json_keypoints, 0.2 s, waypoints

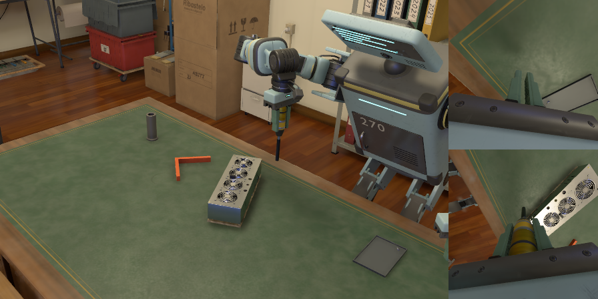R 469 -177 254, 0 3 -100, 100 -9 0, 32. L 430 391 68, 0 0 -100, 72 -69 0, 8. Base. Camera 1561 674 918, -62 -62 -48, -72 70 2
{"right": {"points": [468.9, -180.8, 373.5, 443.0, -174.6, 253.6, 495.2, -179.4, 253.5]}, "left": {"points": [430.2, 391.2, 188.5, 440.3, 381.7, 68.4, 420.0, 401.2, 68.5]}, "base": [0.0, 0.0, 0.000]}

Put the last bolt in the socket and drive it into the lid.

{"right": {"points": [469.0, -181.2, 374.0, 459.1, -176.4, 254.1, 479.3, -178.3, 254.1]}, "left": {"points": [430.0, 345.8, 178.7, 443.7, 332.8, 58.7, 416.2, 359.2, 58.8]}, "base": [0.0, -0.1, 0.000]}
